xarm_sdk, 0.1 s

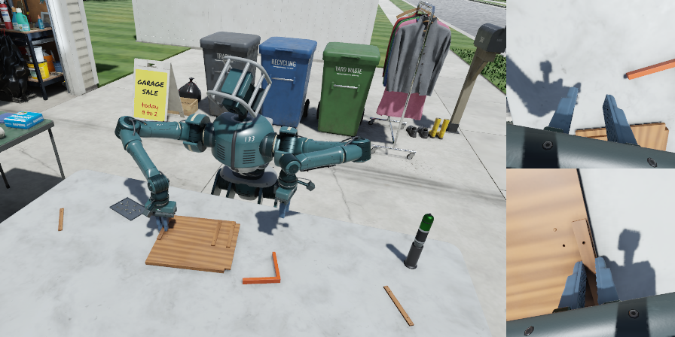R 454 -192 31, 0 0 -100, 17 -99 0, 14. L 350 271 151, 0 0 -100, 98 -18 0, 34. Base. Camera 1360 396 930, -83 -21 -51, -27 96 4
right.set_servo_cartesian([454.0, -192.3, 31.1, 179.7, 0.0, 9.8])
right.set_gripper_position(109)
left.set_servo_cartesian([350.5, 271.1, 150.7, -179.9, 0.0, 79.8])
left.set_gripper_position(265)
base.move(0.0, 0.0, 0.0)

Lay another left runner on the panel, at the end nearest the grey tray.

right.set_servo_cartesian([452.4, -193.5, 30.1, 179.7, 0.0, 9.8])
right.set_gripper_position(2)
left.set_servo_cartesian([350.5, 270.9, 150.9, -179.9, 0.0, 79.8])
